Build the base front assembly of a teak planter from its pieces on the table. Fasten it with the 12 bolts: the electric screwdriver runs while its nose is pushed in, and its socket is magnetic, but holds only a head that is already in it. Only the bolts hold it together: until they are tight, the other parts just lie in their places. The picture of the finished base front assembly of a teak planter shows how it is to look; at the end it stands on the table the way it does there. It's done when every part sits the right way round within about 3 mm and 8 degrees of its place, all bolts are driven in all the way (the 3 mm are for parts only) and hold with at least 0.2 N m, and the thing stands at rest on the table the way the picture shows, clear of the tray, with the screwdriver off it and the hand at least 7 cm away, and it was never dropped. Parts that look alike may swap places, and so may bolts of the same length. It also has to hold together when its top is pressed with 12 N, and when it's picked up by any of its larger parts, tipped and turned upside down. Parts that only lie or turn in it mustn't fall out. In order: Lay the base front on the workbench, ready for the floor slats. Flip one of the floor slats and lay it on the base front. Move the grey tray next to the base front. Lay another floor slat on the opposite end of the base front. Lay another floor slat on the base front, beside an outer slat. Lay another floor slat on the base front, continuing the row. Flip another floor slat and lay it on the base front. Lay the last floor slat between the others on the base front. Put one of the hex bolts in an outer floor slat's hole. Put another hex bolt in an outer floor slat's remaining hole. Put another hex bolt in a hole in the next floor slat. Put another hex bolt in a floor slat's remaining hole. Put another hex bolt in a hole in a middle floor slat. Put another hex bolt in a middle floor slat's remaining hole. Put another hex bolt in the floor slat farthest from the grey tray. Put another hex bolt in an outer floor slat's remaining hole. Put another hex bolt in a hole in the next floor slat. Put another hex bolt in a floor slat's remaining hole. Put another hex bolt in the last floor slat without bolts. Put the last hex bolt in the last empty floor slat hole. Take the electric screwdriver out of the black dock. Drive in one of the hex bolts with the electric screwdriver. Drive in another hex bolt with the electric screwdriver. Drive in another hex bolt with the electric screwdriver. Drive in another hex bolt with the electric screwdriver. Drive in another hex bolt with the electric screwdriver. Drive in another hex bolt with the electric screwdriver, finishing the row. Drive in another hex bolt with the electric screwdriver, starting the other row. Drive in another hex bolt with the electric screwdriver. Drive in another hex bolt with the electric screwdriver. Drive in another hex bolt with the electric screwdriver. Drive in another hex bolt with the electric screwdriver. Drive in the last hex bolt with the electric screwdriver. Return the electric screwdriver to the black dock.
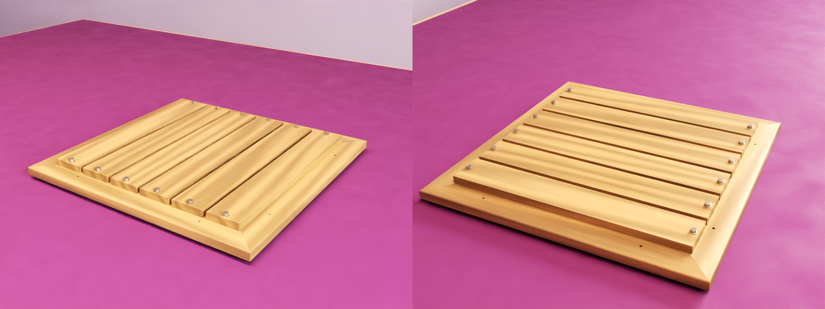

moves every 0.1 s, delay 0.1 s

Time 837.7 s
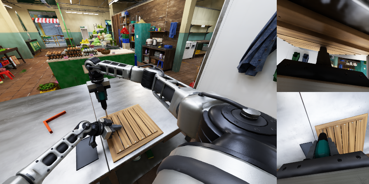C533 R447588361500600501587500550032e515542340 L473624341561560552436500577000e430571244 E453533

hold
R500508500
hold
R500508500
hold
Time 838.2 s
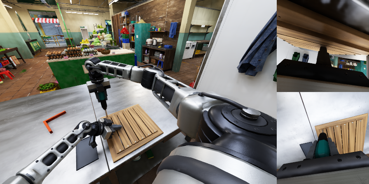C533 R447588361500600501587500550032e515542340 L473624341561560552436500577000e430571244 E453533

hold
hold
R500508500
hold
hold
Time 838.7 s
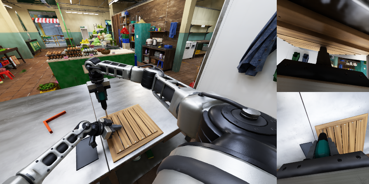C533 R447588361500600501587500550032e515542340 L473624341561560552436500577000e430571244 E453533

hold
hold
hold
hold
R500508500
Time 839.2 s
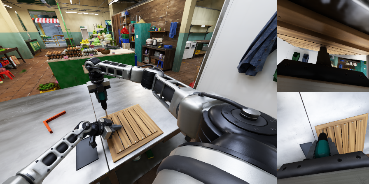C533 R447588361500600501587500550032e515542340 L473624341561560552436500577000e430571244 E453533

hold
hold
hold
hold
R500508500
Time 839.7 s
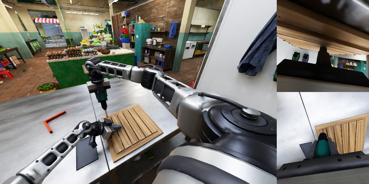C533 R447589361500600501587500550032e515542340 L473624341561560552436500577000e430571244 E453533

hold
hold
hold
R500508500
hold
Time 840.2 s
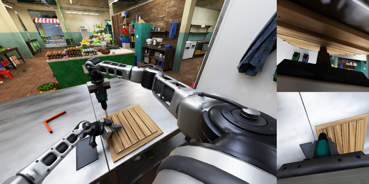C533 R447589361500600501587500550032e515542340 L473624341561560552436500577000e430571244 E453533

hold
R500508500
hold
R500509500
hold
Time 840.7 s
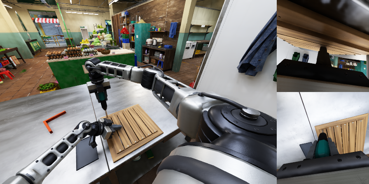C533 R447589361500600501587500550032e515542339 L473624341561560552436500577000e430571244 E453533

hold
hold
R500508500
hold
hold
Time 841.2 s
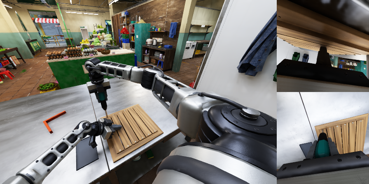C533 R447589361500600501587500550032e515542339 L473624341561560552436500577000e430571244 E453533

hold
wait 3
Re503497501
hold
hold
hold
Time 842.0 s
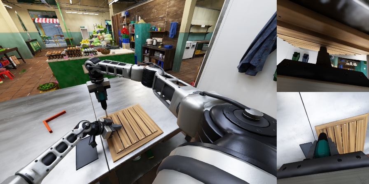C533 R447588361500600501587500550032e515540340 L473623341561560552436500577000e430571244 E453533

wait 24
R500507499
R500505499
R500501500
R500494500
R501489500
R501484500
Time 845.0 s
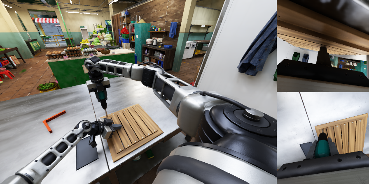C533 R447587361500600501587500550032e516539340 L473623341561560552436500577000e430571244 E453533

R500480499
R499481499
R499480500 L499503499
R500477500 L498501498
R500479500 L496496496
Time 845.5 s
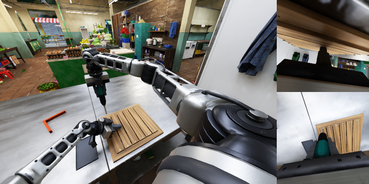C533 R447577361500600500587500550032e515534339 L473623341561560552436500577000e429571244 E453533

R500485500 L494487494
R500492500 L491480492500500500540
L487478488499500501500
L483480481498500503500
L478483473496500505500
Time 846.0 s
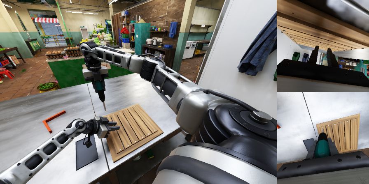C533 R447571361500600500587500550032e514532339 L469615336560561551435500576040e417565238 E453533

L473488465494500506500
L470490460493500508500
L468492457493501508500
L468492457492501508500
L468492457492500509500
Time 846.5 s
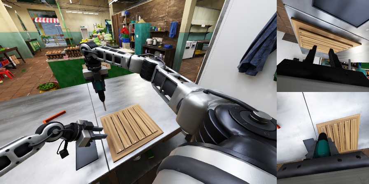C533 R447572361500600500587500550032e514532339 L453609316551574544435500576040e400553224 E453533

L468492457492500509500
L467493457492501509500
L467492457492501509500e485477470
L468492457492501509500
L467491457492500508500
